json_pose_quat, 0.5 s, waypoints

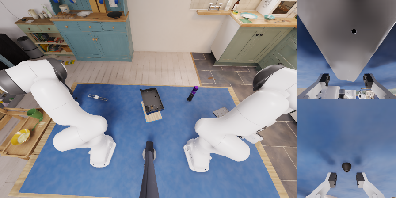R 169 -701 28, -16 16 -97, -71 -71 0, 38. L 294 689 25, -12 -41 -91, 95 -31 1, 66. Camera -89 3 901, 55 2 -83, 4 -100 0
{"right": {"position": [0.169, -0.701, 0.028], "rotation": [0.043, -0.918, 0.380, 0.106], "gripper": 0.038}, "left": {"position": [0.294, 0.689, 0.025], "rotation": [0.132, 0.791, 0.572, -0.173], "gripper": 0.066}}

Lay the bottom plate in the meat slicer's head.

{"right": {"position": [0.170, -0.701, 0.016], "rotation": [0.042, -0.918, 0.380, 0.105]}, "left": {"position": [0.294, 0.691, 0.019]}}
